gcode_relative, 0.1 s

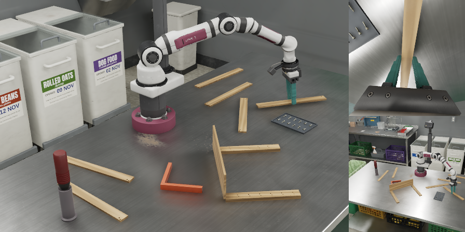R 322 483 25, 8 11 -99, -81 59 0, 30. Camera 1293 -1259 952, -61 65 -45, 74 67 -3

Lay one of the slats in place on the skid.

G91 G1 X6.2 Y-16.9 Z5.7 A-0.5 B-0.2 C-3.4 S26.0
